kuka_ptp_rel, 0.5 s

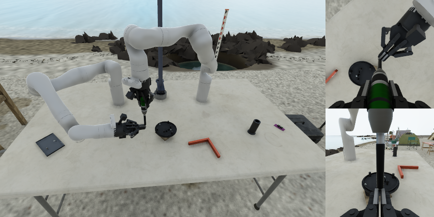R joints -45 84 -58 93 -13 59 122, 461 -146 119, -26 95 -17, 97 26 0, 3. L joints 35 53 -47 40 35 100 152, 457 -124 278, -5 4 -100, -58 -82 0, 30. Camera 1085 -98 741, -78 9 -62, 9 100 2

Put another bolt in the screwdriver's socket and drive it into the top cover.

R: GRIP(1.9)
L: PTP_REL {A1 -0.26, A2 0.04, A3 -0.01, A4 0.92, A5 -0.05, A6 -0.76, A7 -0.26}
L: GRIP(0.1)
